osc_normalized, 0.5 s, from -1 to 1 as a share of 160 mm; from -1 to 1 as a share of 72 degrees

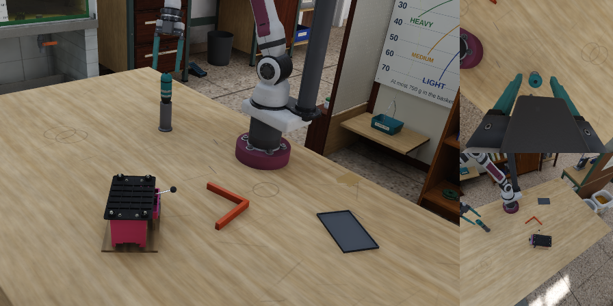R 146 -313 220, 26 21 -94, 63 -78 0, 60. Camera 973 785 699, -63 -60 -49, -72 68 9

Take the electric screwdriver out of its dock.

[0.009, 0.001, -0.386, 0.000, 0.000, 0.000, -0.50]
